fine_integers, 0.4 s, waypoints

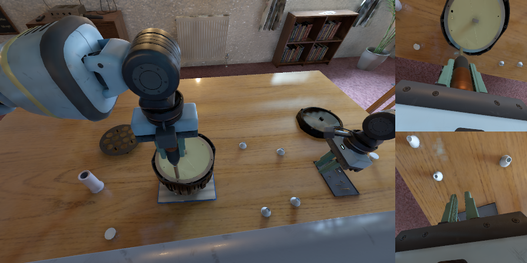R 377 -454 123, 1 22 -97, 98 -18 -3, 16. L 373 20 305, 1 0 -100, 0 -100 0, 30. Base. Camera 151 -10 623, 65 -8 -75, -12 -99 0
37712,-45363,12316,-22814,-18969,-2281,1600,37259,2046,30467,31383,-18,217,3028,0,0,0

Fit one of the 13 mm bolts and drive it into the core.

35405,-56442,6503,-24829,-19237,150,1600,37237,2053,30550,31377,-25,217,0,0,2,0
